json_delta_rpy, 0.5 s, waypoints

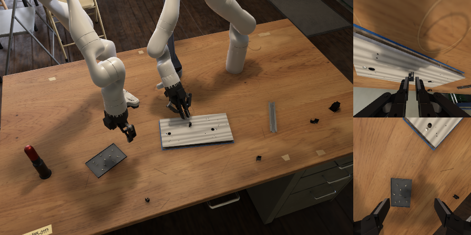R 430 -340 171, 0 0 -100, 87 50 0, 85. L 332 -50 68, 58 21 -79, -33 94 0, 14. Camera 1155 -357 1109, -60 20 -77, 31 95 0

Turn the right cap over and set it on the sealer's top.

{"left": {"position": {"x": 14.9, "y": 6.1, "z": -22.6}}}
